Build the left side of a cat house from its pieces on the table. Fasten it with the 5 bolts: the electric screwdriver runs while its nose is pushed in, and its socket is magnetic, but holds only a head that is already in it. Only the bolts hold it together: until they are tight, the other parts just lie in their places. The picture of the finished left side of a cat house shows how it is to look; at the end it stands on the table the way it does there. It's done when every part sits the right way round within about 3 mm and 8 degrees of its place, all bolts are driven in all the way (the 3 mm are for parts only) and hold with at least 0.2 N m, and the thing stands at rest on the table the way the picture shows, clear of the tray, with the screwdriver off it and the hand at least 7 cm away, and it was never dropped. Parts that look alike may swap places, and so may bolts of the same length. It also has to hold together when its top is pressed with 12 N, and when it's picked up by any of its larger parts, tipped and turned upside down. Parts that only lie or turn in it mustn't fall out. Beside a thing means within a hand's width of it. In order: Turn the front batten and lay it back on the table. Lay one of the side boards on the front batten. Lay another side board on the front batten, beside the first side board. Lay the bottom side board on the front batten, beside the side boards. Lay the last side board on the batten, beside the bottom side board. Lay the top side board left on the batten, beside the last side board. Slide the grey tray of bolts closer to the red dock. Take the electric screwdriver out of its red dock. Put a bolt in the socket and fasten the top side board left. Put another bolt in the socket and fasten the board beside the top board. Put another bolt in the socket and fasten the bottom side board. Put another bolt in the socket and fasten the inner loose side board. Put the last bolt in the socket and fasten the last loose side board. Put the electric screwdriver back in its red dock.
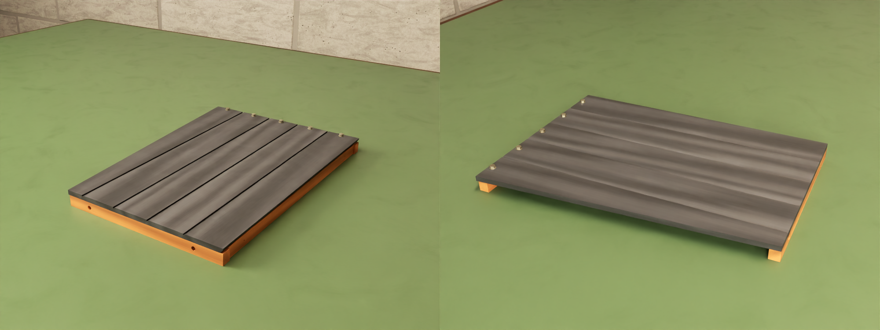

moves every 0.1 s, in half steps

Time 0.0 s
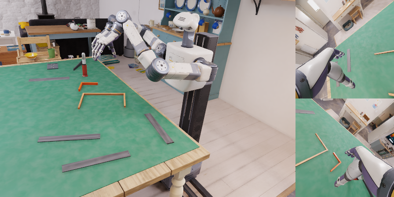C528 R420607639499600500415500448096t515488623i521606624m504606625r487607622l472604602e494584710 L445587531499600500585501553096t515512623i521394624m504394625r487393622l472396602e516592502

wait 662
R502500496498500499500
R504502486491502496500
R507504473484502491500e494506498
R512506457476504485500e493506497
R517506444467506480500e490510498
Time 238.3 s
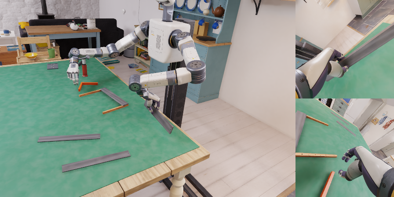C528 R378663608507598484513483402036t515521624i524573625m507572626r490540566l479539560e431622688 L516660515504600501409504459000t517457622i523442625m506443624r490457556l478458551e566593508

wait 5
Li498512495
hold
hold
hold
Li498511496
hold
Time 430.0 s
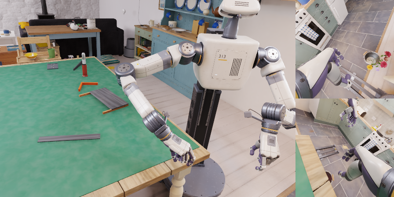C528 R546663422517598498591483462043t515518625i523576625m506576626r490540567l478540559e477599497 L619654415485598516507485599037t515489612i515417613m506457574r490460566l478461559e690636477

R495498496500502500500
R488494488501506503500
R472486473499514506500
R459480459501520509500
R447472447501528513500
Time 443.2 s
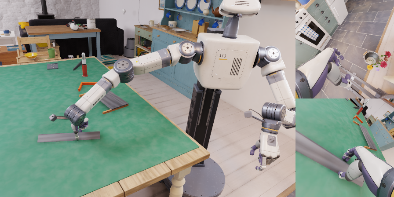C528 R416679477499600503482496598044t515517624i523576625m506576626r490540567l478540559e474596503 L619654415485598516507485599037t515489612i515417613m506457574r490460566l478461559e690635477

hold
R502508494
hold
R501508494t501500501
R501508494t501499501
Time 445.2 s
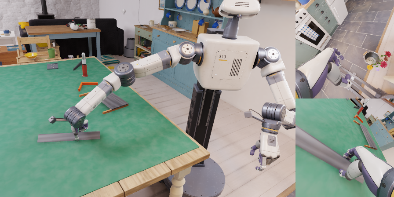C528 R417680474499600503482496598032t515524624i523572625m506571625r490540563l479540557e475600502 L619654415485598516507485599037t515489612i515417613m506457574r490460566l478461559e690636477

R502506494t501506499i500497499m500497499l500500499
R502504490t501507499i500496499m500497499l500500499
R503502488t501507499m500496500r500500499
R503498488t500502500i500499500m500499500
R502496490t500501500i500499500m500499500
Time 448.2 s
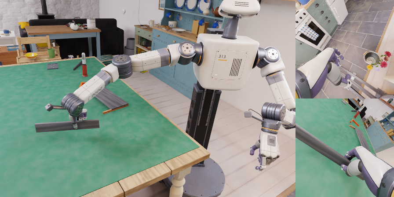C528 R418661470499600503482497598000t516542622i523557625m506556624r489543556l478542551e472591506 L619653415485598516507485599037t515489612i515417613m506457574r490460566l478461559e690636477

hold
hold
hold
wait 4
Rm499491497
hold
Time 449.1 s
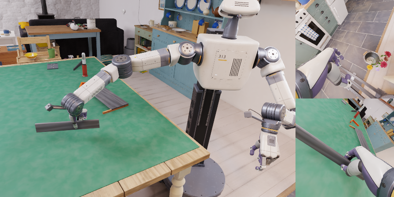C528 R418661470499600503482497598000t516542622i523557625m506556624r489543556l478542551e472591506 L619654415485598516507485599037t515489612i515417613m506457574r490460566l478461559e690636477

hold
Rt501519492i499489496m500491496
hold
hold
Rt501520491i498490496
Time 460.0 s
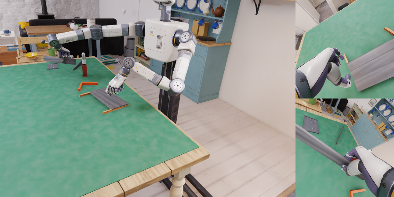C528 R335644664501600504524496597000t516542623i522557625m506556624r489543556l478542551e404583670 L455654556501598522575485565037t515489612i515417613m506457574r490460566l478461559e549635549

hold
hold
hold
Ri499490496
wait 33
Rm500490495
hold
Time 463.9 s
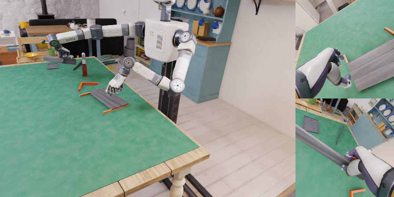C528 R335643665501600504524496597000t516542623i523557625m506556624r489543556l478542551e404583670 L455654556501598522575485565037t515489612i515417613m506457574r490460566l478461559e549635549

hold
hold
R503500499m499491495 L500498500t500498498i500502498
R509502495496498498500 L498488504500502500500t500496500i500504500m500500499r500500499
R517502490493494497500 L497472507502506501500t500493499i500507499m500500497r500500497l500499498
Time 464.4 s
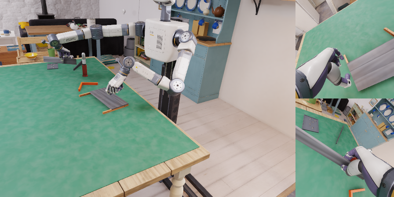C528 R336644664501600503524497597000t516542623i523557625m507556624r489543556l478542551e403583672 L455653556501598522575485565034t515487611i515419612m506457574r490460566l478461559e549635549

R531502483488490493500t500520491 L493452512502510501500t501492499i501508499l501499497
R545502476482486490500 L489434515502512501500m500500497r500500497
R559504469478482486500 L485414520504516502500t500496499m500500497r500500497l501499498
R567506465476480485500 L484404522504518502500m500500497r500500497l500500498
R571506461472478484500t501520491 L483398523504520502500t500500499i500499499m500500497r500500497l500500498
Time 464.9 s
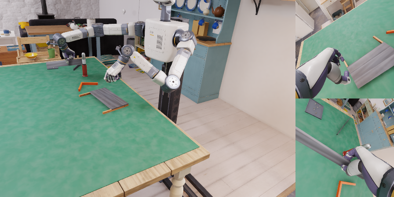C528 R348645657510599489511510599000t515542623i523557625m507556624r489543556l478542551e403582689 L452635560502597524582485555022t515479610i516427611m506457569r490460561l479460555e540629546

R571508461472478484500 L483398525506520502500t500507499i499493499m500500505r500500503l500501502e449446482
R574506460473476482500 L483398525506520502500e458424467
R574508460473476482500 L483402525504520502500e466410457
R572508459473478482500 L482412527504522502500r500500502l500500502e470414463
R572508459470478483500 L479424530507524503500t500501500r500500502e471426477
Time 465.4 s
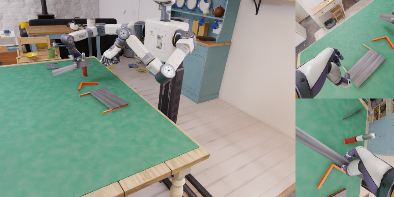C528 R366647646527592471495532595000t516542623i523557625m507556624r489543556l478542551e405583701 L448611567505596526591485539032t515486609i515420610m506457574r490460564l479461557e530610539

R571508456470478483500 L474444537507528505500r500500502l500500502
R570508458472478484500 L472462540507532505500e475460498
R573508457473478482500e504502515 L470480546507536505500e478464500
R573508457473478482500 L467490547509536504500e480466500
R572508454472476484500 L467502547509536504500e478478506
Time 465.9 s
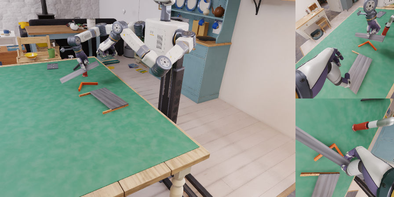C528 R387648633549576457483557581000t516542622i523557625m507556624r489543556l478542551e406585706 L440601579511595531599486508033t515486609i515420610m506457574r490460566l479461559e523599538

R572510454472476484500 L469512543508536506500
R571510456472478484500i499491496m498490495 L470532539507532505500
R571510456472478484500 L474552537507528503500
R571512456472478484500 L478576532506524502500
R571510456472478484500 L480592526505522504500
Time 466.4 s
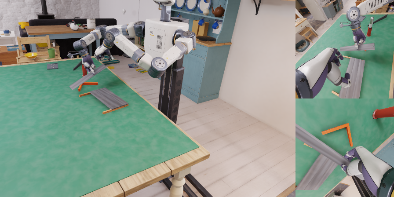C528 R404650623565559452479575563000t516542622i523557625m506556624r489543556l478542551e407589707 L434611588516593532598489483033t515486609i515420610m506457574r490460566l479461559e518603543

R571510456474478485500e499512491 L483600525505522504500
R573510457474478485500 L483602525505520504500
R571508456472478484500 L482600527505520504500
R567508459474478485500 L482598527503520503500
R561508463478480486500 L483588523504518502500
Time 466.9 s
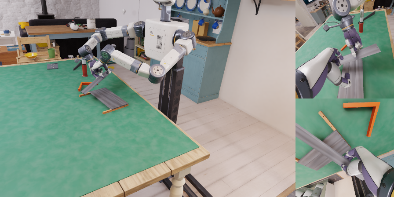C528 R425652611582536456480591537000t516542622i523557625m506556624r489543556l478542551e407594704 L429639595520593532593493463033t515486609i515420610m506457574r490460566l479461559e518615550

R553508468481484488500 L488578519504514502500
R536506476486490492500 L491554511501510503500
R522504483489494495500 L495536511501506503500
R512500492494496498500 L498516506
hold
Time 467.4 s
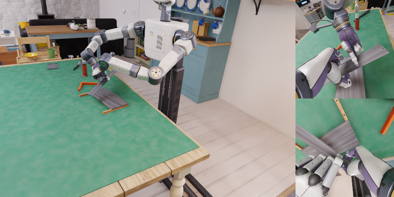C528 R432653606587527460483595527000t516542622i523557625m506556624r489543556l478542551e407598700 L427649597521592533590495457033t515486609i515420610m506457574r490460566l479461559e517620555

L498500499500500500500
hold
hold
hold
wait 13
Rt502520491
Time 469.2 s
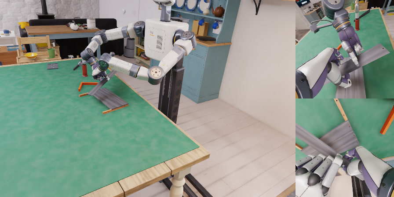C528 R432653606587527460483595527000t516542622i523557625m506556624r489543556l478542551e407598700 L427649597521592533590495457033t515486609i515420610m506457574r490460566l479461559e517620555

hold
hold
Ri498489496
hold
hold
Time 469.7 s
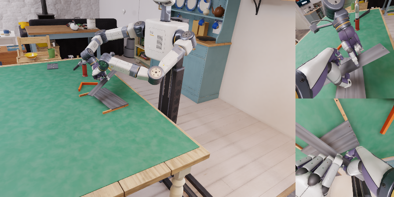C528 R432653606587527460483595527000t516542622i523558625m506556624r489543556l478542551e407598700 L427649597521592533590495457033t515486609i515420610m506457574r490460566l479461559e517620555

Rt501519491
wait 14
L502502501
L501508503502500501500
L501516503
L500522504503502503500
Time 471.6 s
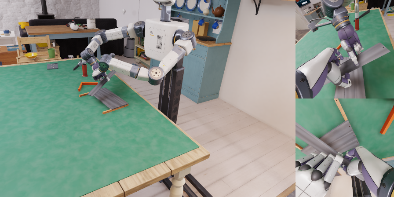C528 R432653606587527460483595527000t516542622i523558625m506556624r489543556l478542551e407598700 L427651598520592533590495457033t515486609i515420610m506457574r490460566l479461559e517621556

L499526506505502504500
L499524506
L500518504
L499510502
L499508502
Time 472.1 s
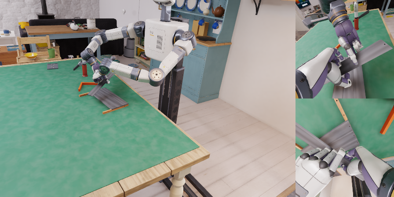C528 R432653606587527460483595527000t516542622i523558625m506556624r489543556l478542551e407598700 L427656599519592535590498456033t515486609i515420610m506457574r490460566l479461559e518624557

Le502496496
hold
hold
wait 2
Rm500490496
hold
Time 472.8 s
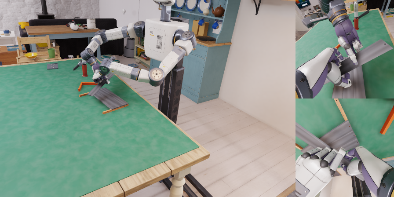C528 R432653606587527460483595527000t516542622i523558625m506556624r489543556l478542551e407598700 L427656599519592535590498456033t515486609i515420610m506457574r490460566l479461559e518623557

hold
Rm499490495
hold
hold
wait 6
Rt500519491
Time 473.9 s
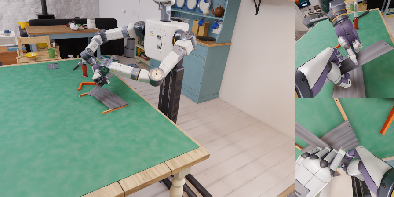C528 R432653606587527460483595527000t516542622i523558625m505556625r489543556l478542551e407598700 L427656599519592535590498456033t515486609i515420610m506457574r490460566l479461559e518623557

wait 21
L501500498
hold
L503500499500502500500
L503500499
hold
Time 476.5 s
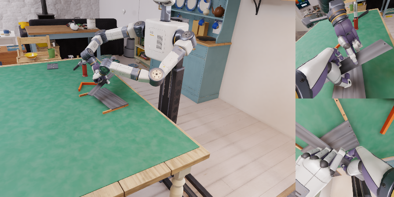C528 R432653606587527460483595527000t515542622i523558625m505556625r489543556l478542551e407598700 L428656599519592535590498456033t515486609i515420610m506457574r490460566l479461559e518623557

hold
hold
Rm500489494
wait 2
Rm499490495
hold
Lt500498498i500502497
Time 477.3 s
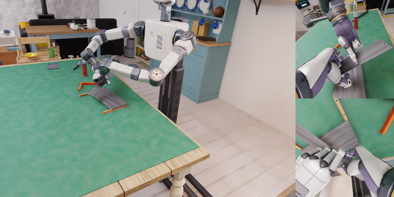C528 R432653606587527460483595527000t515542622i523557625m506556624r489543556l478542551e407598700 L428656599520592535590498456033t515486609i515420610m506457574r490460566l479461559e519623557

Lt501491498i501507498
Lt500497499i500502499m500500499r500500499
Lt500496499i500504499m500500497r500500497l500500498
Lt501494498i501506497
Lt501493498i501507497m500500497r500500497l501500497
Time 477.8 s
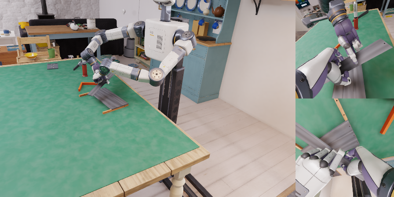C528 R432653606587527460483595527000t515542622i523557625m505556624r489543556l478542551e407598700 L428656599520592535590498456024t516480607i516426607m506457571r490460563l479461558e519623557

Li501506498m500500497r500500497
Rt501519491 Lt501493498m500500497l501500498
Lm500500497r500500497l500500498
Lm500500497l500500498
L500498500m500500497r500500497l500500498
Lm500500497l500500498
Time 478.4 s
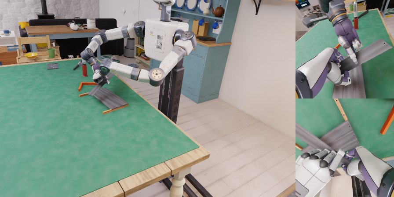C528 R432653606587527460483595527000t515542622i523557625m505556624r489543556l478542551e407598700 L428656599520592535590498456024t516480607i516426607m506456566r490460559l479460554e519623557

Lm500500497r500499498l500499498
L500500500m500499498
Ll500499499
Lm500499499r499499499l500499499
hold
Lr499499499
Lr500498499l500499499
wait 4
Li501506499
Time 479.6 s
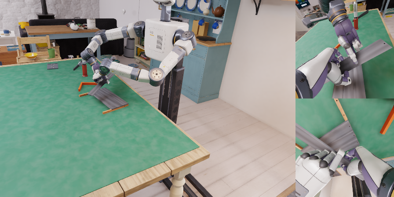C528 R432653606587527460483595527000t515542622i523557625m505556624r489543556l478542551e407598700 L428656599520592535590498456025t516480607i516426607m506455563r490457556l478458551e519623557

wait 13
Rm500489494
hold
hold
hold
Rm499490495
hold
hold
hold
hold
hold
Rt501516493i499491497m500491496
Rt500507497i499496498m500496498
Rt500499500i500501500m500501500
Rt500497500i500503500m500503500
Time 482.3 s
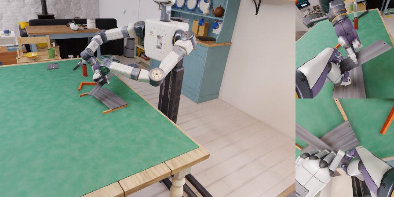C528 R432653606587527460483595527001t515541623i523558625m506557625r489543556l478542551e407598700 L428656599520592535590498456025t516480607i517426607m506455563r490457556l478458551e519623557

Rt500496500i500505500m500505500
Rt500483501i500513500m500514500r500498503l501498502
Rt500482501i500513500m500513500r500499503l500499503
Rt500486501i500508500r500498506l501498506
hold
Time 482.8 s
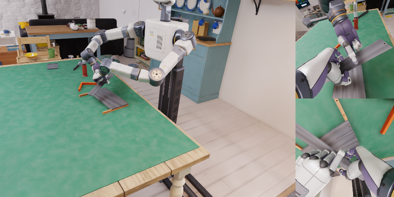C528 R432653606587527460483595527033t515523624i523572625m506571625r490542560l478540555e407598700 L428656599520592535590498456025t516480607i517426608m506455563r490457556l478458551e519623557

Rl500500503
Rr500500502l500500502
Rr500500502
hold
R497500501r500500502l501500501
R494498504
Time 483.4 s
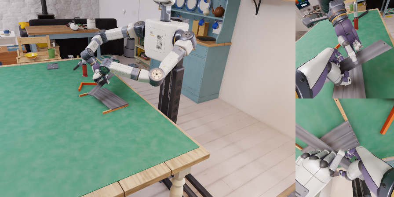C528 R432653606587527460483595527036t515521624i523572625m506572625r490541565l478539559e407598700 L428656599520592535590498456025t516480607i517426608m506455563r490457556l478458551e519623557

R483494508
R470490513r500499501
R459488519
R453486523
R459488519
